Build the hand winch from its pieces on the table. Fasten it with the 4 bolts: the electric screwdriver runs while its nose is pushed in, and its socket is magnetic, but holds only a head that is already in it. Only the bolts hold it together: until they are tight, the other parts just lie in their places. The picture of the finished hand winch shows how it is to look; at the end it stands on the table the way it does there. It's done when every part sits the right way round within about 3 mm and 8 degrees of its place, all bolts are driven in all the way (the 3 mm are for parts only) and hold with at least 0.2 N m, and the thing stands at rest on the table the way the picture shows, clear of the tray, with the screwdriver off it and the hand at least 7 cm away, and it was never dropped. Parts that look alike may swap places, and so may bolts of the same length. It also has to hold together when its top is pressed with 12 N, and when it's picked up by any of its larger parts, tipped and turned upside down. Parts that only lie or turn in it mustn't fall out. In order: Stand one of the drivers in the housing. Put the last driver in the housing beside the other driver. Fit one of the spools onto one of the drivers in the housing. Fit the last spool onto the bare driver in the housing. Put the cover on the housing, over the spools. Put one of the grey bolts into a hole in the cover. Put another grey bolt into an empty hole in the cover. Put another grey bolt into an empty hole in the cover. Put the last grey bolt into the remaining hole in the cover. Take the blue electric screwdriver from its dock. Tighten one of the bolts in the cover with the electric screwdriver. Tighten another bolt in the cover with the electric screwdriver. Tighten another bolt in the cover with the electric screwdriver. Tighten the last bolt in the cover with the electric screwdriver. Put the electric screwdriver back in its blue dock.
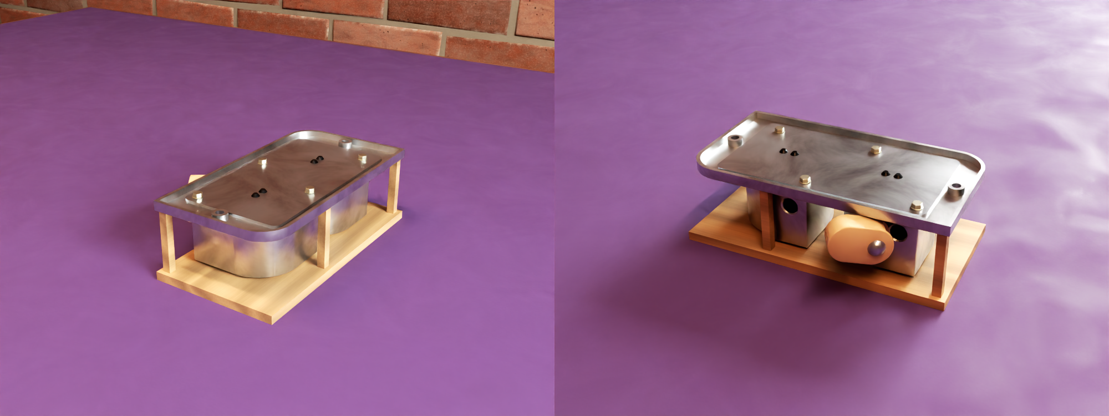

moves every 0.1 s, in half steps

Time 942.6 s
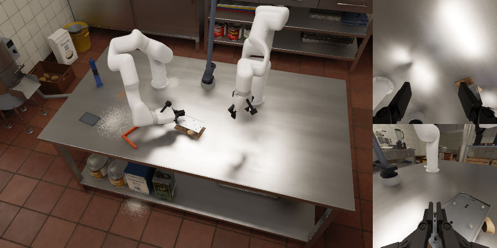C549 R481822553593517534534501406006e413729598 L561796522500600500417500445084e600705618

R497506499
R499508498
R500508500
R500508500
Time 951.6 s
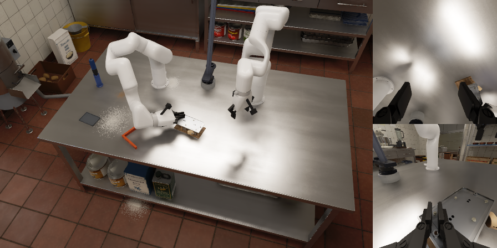C549 R481827553593517534534501406015e408733596 L561795522498600501416499446084e601706618

L494466523500526522500
L491460531501534529460
L485452537498540535460
L479450547495546539460
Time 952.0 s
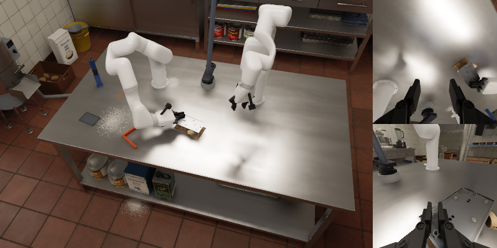C549 R481827553593517534534501406011e408733596 L558787529478598503407480468050e608709627

R500496500 L473452548493548539460
R500494500 L466456547490548541467
R498490501501500502500 L455466548485550541500
R497486504 L446474548482548539500
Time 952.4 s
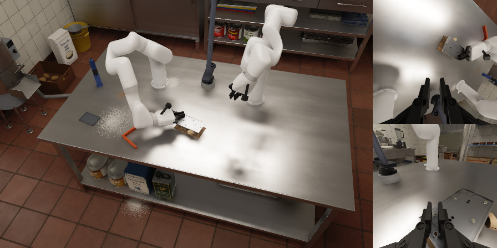C549 R481826553593517534534502406011e408732597 L551777539453588507412452505014e619715635

R490476507504502507500 L437492544479548538500
R480470515508504516500 L433506532474546538500
R464464521511506526500 L431526527470544538500
R448460534517508534500 L430538518466542535500
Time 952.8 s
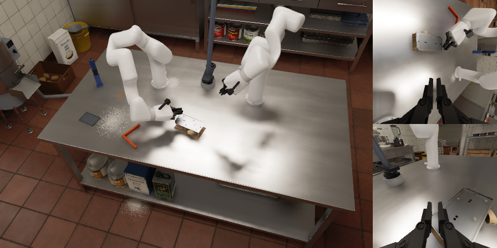C549 R477820556591526532531510405011e413722605 L536778547434574512437436544006e630718632

R433460541522514543500 L433552510464540534500
R425458547525516548500 L436562502459540534500
R421460552526520550500 L444570493457536531500
R416460555526524550539 L446576487455536530500e493474364
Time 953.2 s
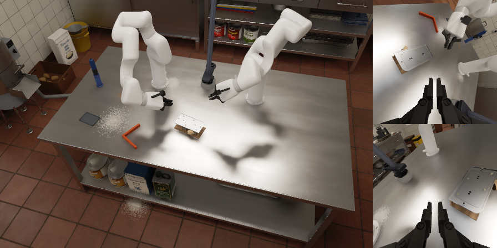C549 R461811565582551527510534406011e428707625 L522789547421560515470442576006e633713613

R421464552524524546500 L455578483453532526500e487484356
R425468547522524543500 L467576479455528521500
R423468546521526541500 L470578477455528517500e423480407
R417468549520530539500 L471580479455528517500
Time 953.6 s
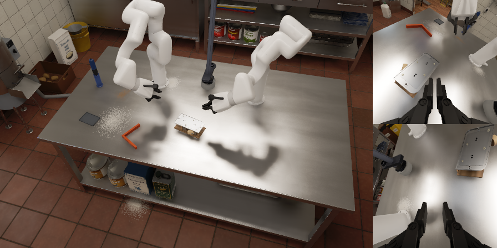C549 R444803576566571522478547414034e445703643 L513805544416551517500468595006e623709587

R419468548518532536500 L476576479458522515500
R428472544516530532500 L482554478465516511500
R439478538514524527500 L486534478472510507500e288506577
R432474539512528528500 L489530483479508506500
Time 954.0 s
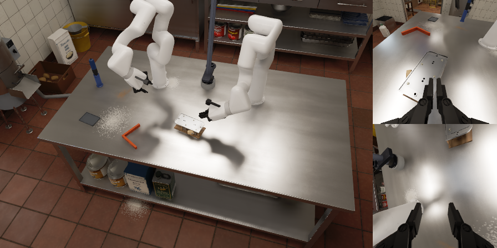C549 R429797586553583517449547428050e456705652 L508817541414548516515493599006e583705593

R421466547514534531500e552516518 L498544492487506502500
R415464553514538531500 L498532496492504502500
R412468556511542530500 L499522498
R414470555510542529500 L499514498
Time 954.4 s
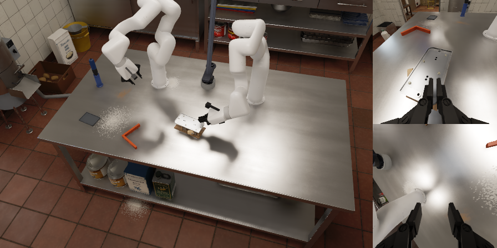C549 R411790597537592512422538451050e467709656 L508824539413548516518500598006e567711594

R410470557509544527500
R414472555508542525500e520506483
R408472558506544524500
R411472559506544521500
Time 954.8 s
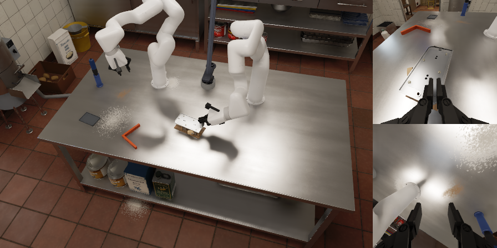C549 R392784609523597507405524482050e472710654 L508825539414548516518500598006e565711594

R411472559506544520500
R411472559503546519500e485492472
R413476554502546517500
R413478554503546514500
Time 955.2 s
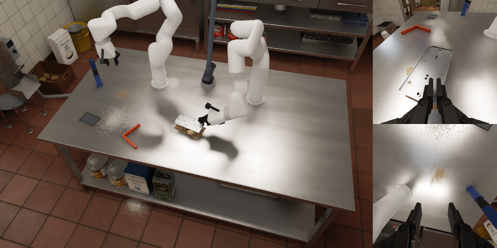C549 R373778622511599503402511517050e468709648 L508825539414548516518500598006e565711594

R413482554501544511500
R409484555499546512500
R415490553501546511500
R417494554502544508500
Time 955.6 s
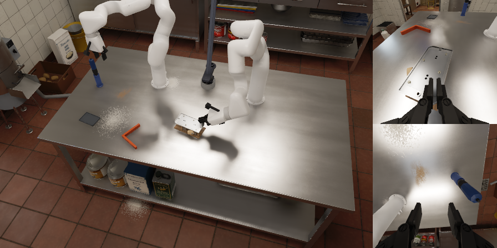C549 R354775634504600501413504550050e457705646 L508825539414548516518500598006e565711594

R419502553501542506500
R426508549498540505500
R440514540500534504500
R456520527499524503500
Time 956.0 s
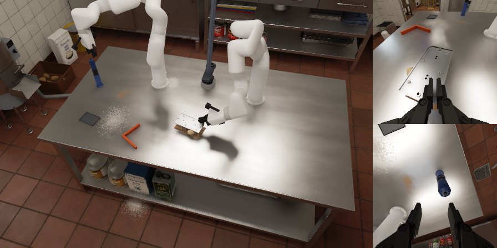C549 R338776644501600500431501573050e444703646 L508825539414548516518500598006e565711594

R471522517501514502500
R485516510501508502500
R494506501
hold
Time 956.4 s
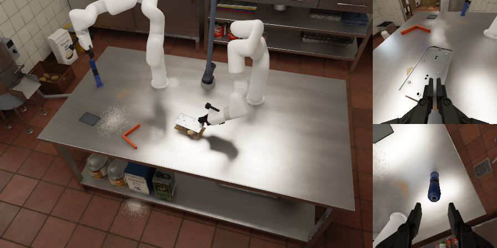C549 R334779647501600500437501578050e440703646 L508825539414548516518500598006e565711594

hold
hold
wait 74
L500502500
hold
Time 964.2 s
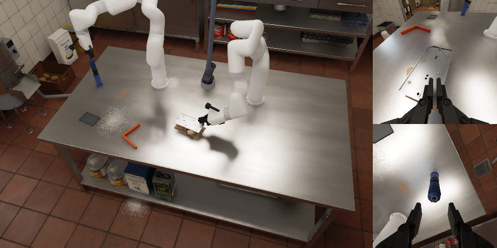C549 R334779647501600500437501578050e440703646 L508825539414548516518500598006e565712594

L500502500
L500502500
L500502500
L500502500
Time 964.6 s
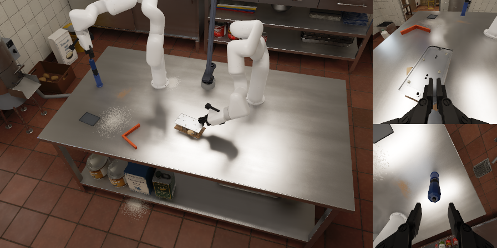C549 R334779647501600500437501578050e440703646 L508825539413548516518500598006e564712594

L500502500
hold
hold
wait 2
L502502499e543484469
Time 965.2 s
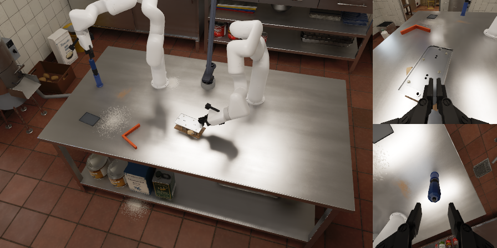C549 R334779647501600500437501578050e440703646 L507826539414548516518500598006e564712594

hold
L502502499
L499504503
hold
hold
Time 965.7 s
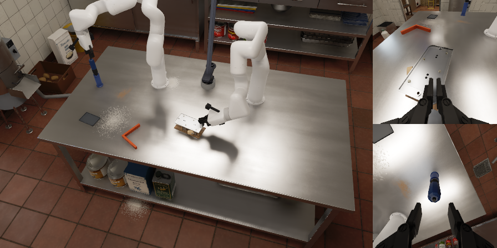C549 R334779647501600500437501578050e440703646 L508826539413547516518500598006e569710589

hold
L501502502
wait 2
R500504500500502500503
R498512496500506500500
R499522494500510500497
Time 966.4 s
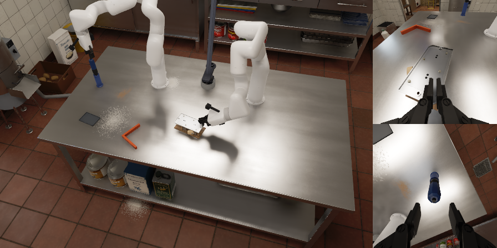C549 R334780647501600500439501579053e440703646 L508826539413547516518500598006e569710590

R499530494500512500500
R498536496500512500500
R498544496500510500500
R498550496500508500500
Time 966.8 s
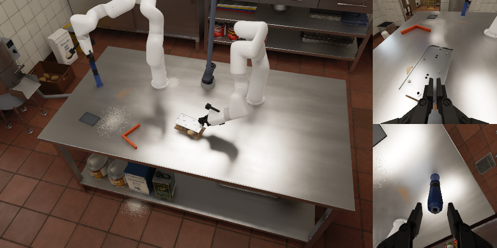C549 R334788645501600500446501584048e438703646 L508826539413547516518500598006e569710589

R499548498
R500542500
R500532500499500503500
R500526500
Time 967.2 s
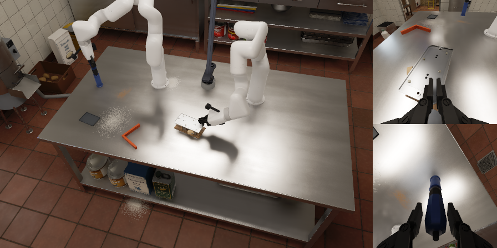C549 R334797645501600499447501585048e435703646 L508826539413547516518500598006e569710589

R500516500
R500510500
hold
hold
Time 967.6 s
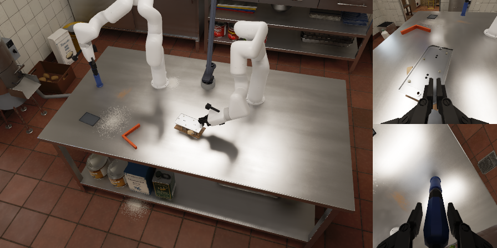C549 R334800645500600499447501585048e434703646 L508826539413547516518500598006e569710589

hold
R500500500
hold
R500500500500500500460
R500500500500500500460
R500500500500500500460
hold
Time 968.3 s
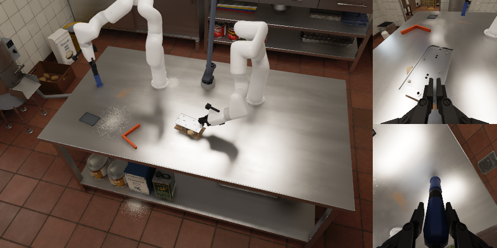C549 R334800645500600499447501585036e435703646 L508826539413547516518500598006e569710589

R500500500500500500460
hold
hold
hold
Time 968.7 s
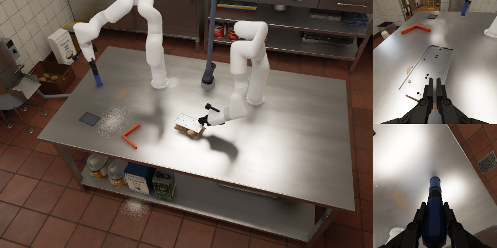C549 R334800645500600499447500585032e435703646 L508826539413547516518500598006e569710589

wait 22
R500498500
R500490500
R500478500
R499466498
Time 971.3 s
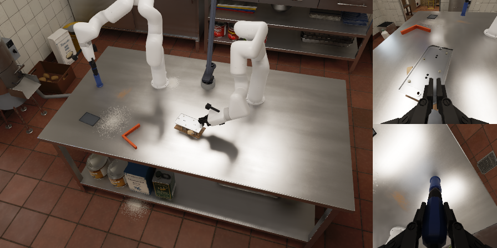C549 R334798645500600499447501585032e435703646 L508826539413547516518500598006e569710589

R497456499
R496448502
R497444504
R499448503
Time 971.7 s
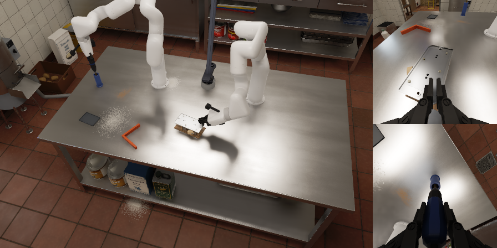C549 R333788645500600499447501585032e438703646 L508826539413547516518500598006e569710589

R500448500
R499448498e507500492
R499448494
R502454479
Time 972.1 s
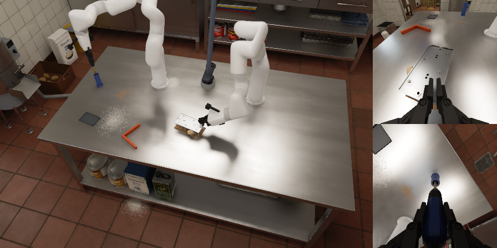C549 R334778645500600499447501585032e440703645 L508826539413547516518500598006e569710589

R503456462
R508462442
R514468430
R522474415500498500500
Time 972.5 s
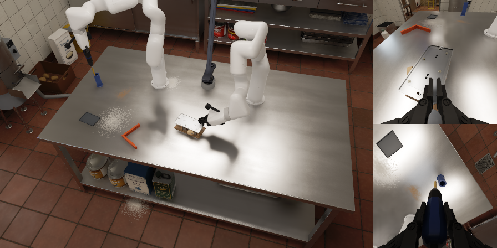C549 R335770634500600499447501585032e442703644 L508826539413547516518500598006e569710589

R529476404
R538478399
R546484405
R555488406
